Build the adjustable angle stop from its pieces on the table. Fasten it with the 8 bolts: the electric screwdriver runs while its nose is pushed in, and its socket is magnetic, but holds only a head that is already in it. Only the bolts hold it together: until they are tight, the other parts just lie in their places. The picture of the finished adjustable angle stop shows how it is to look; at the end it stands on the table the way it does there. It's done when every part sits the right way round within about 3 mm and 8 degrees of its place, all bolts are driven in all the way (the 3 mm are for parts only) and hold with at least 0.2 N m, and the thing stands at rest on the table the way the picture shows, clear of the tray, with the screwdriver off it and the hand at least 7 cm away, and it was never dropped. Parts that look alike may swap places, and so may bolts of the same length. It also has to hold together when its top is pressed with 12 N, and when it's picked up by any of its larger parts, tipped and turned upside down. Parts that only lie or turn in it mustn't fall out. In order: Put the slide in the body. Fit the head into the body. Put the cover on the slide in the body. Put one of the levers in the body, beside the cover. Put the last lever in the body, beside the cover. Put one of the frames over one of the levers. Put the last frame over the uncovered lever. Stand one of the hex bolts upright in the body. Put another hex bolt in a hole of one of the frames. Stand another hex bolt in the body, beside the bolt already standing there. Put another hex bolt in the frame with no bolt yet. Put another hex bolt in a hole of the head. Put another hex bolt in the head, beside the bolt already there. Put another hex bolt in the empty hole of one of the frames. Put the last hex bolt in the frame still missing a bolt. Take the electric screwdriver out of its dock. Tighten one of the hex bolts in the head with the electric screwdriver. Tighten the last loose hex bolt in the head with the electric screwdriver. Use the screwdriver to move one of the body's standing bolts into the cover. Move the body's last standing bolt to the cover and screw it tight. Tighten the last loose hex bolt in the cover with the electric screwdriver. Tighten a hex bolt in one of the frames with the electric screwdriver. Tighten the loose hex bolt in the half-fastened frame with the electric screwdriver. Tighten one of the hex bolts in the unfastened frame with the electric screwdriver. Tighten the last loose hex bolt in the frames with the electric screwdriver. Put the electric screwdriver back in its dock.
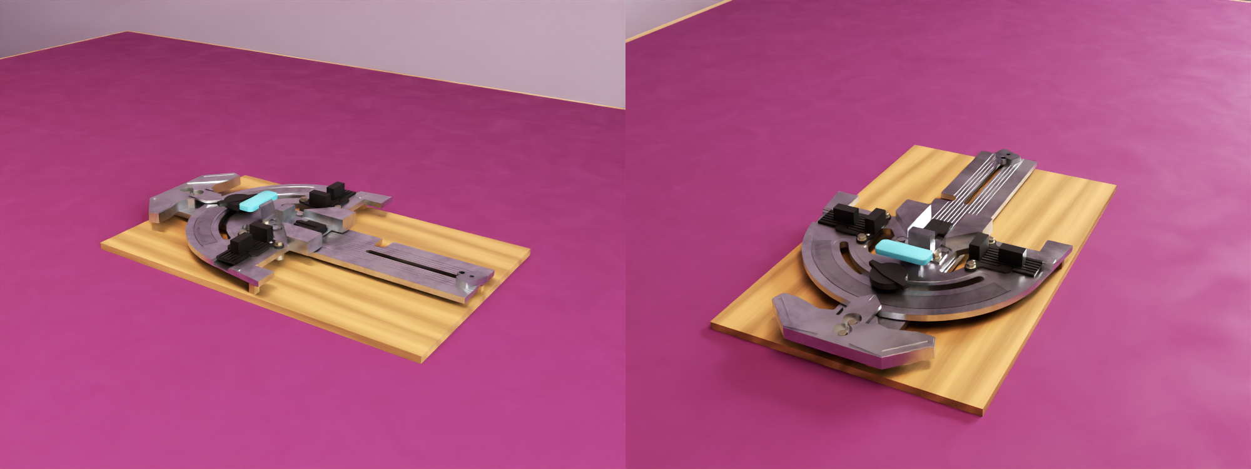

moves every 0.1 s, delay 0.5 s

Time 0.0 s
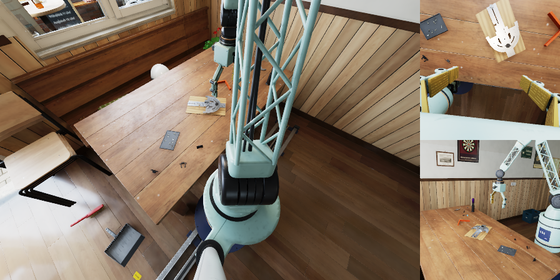C558 R525631425500600500564500577176e527452355 E450557

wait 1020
R502500503500501500500
R504500509501503499500
R509500520501507497460
R515500532502512495460
R519501539503516493460
R521502542504519491460
R523502544506521489460
R524503546508521489467
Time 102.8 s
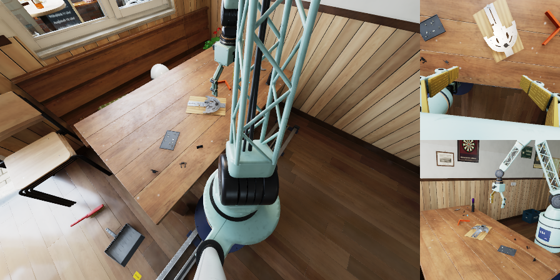C558 R527631430502600501568498573175e527453358 E450557

R524505547509521489500
R523506547510521489500
R522509548512520489500
R522510547513519489500
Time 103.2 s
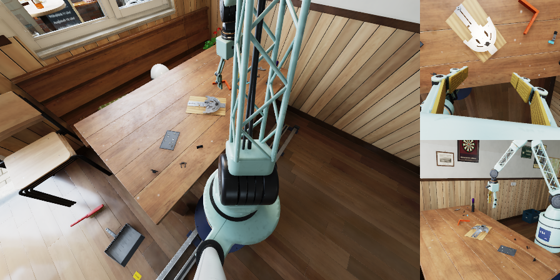C558 R538631450515599503587485548110e527459368 E450557

R522511546514519489500
R523509547515519490500
R523510546516518490500
R522513544517518491500
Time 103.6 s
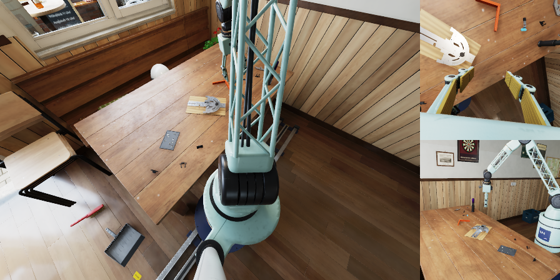C558 R546634469528596508594471520099e525468381 E450557

R520517542518517491500
R521518541519516492500
R521521541520515493500
R521524541520514493500
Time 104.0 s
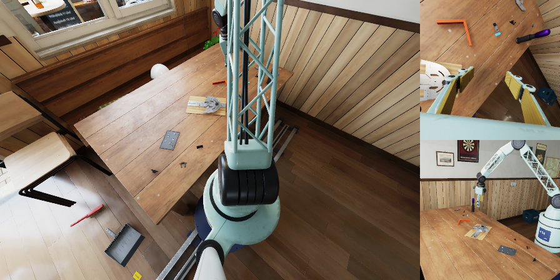C558 R556638489543589513590459485099e524479394 E450557

R520526540520513494500
R518527537521512495500
R517529535521511495500
R516534534520509496500
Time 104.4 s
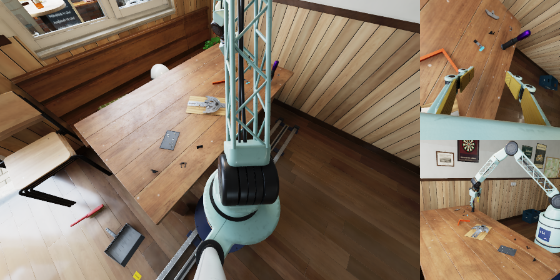C558 R565646507555581521578459452099e523493407 E450557

R517538532519508497500
R518541528518507498500
R514542524516505499500
R510538520513503499500
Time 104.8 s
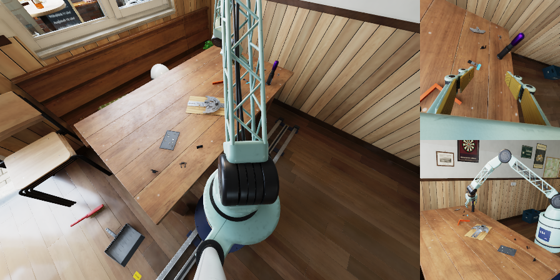C558 R574658524565570528562472427099e522511420 E450557

R505528515510501499500
R503521511508500500500
R502515507506500500500
R501511505
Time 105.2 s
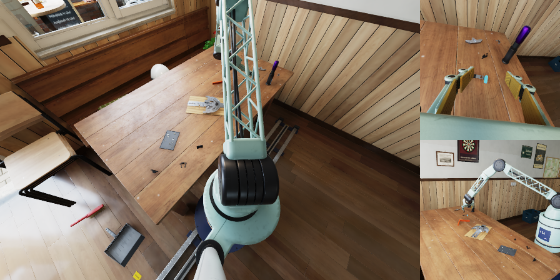C558 R581675536571562534551489415099e524532431 E450557

R500507503502499500500
hold
hold
hold
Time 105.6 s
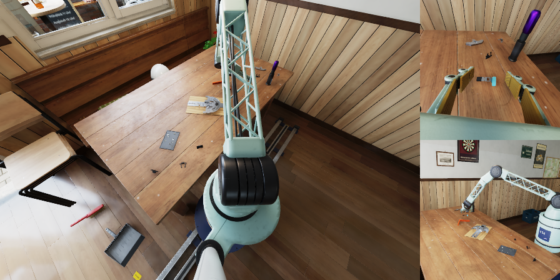C558 R583685541572557539548499412099e524544435 E450557

hold
hold
hold
hold
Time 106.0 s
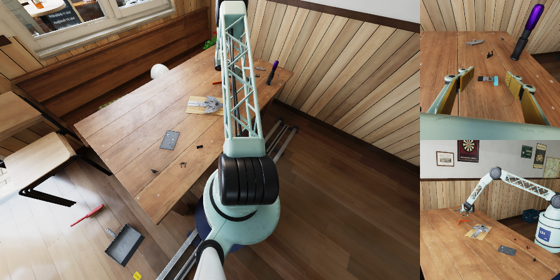C558 R583687542572557540548500412099e524545436 E450557

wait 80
R500501501500500500483
R500505501
R501509502
R502512502
R503513502499500500500
R504513503
R505511503
